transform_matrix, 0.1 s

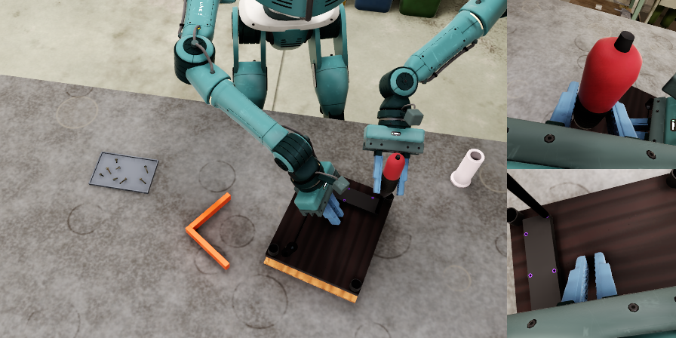R 652 -5 826, 28 48 -83, 87 -50 0, 11. L 665 81 953, 85 -18 -50, -22 -97 -2, 34. Base. Camera 1154 -239 1830, -54 6 -84, 10 100 0
right matrix: 0.415 0.866 0.280 0.652 0.722 -0.501 0.477 -0.005 0.553 0.004 -0.833 0.826; gripper: 0.011
left matrix: 0.485 -0.222 0.846 0.665 -0.128 -0.975 -0.182 0.081 0.865 -0.020 -0.501 0.953; gripper: 0.034
base: 0.000 0.000 0.000

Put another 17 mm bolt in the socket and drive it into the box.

right matrix: 0.418 0.866 0.275 0.652 0.727 -0.500 0.471 -0.005 0.545 0.003 -0.839 0.819
left matrix: 0.492 -0.222 0.842 0.666 -0.110 -0.975 -0.192 0.084 0.864 0.002 -0.504 0.949; gripper: 0.010
base: 0.000 0.000 0.001
